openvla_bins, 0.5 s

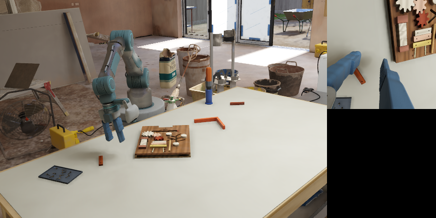R -188 130 1547, 24 92 31, 85 -4 -53, 52. Base. Camera 713, -5 -94 -34

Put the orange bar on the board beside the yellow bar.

87 139 117 114 65 94 147 128 128 128
